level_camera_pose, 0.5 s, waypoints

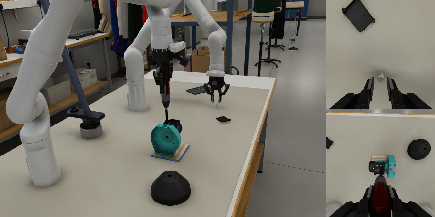R -14 336 986, 0 100 0, -40 0 -92, 30. L 248 548 1383, 0 100 0, -96 0 29, 28. Camera 605, -2 39 92, 100 6 0
R497584496500600500460500408030 L562637596500600500404500529028

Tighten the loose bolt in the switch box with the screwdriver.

R496586496500600500460500408000 L562637596499600500404499529028
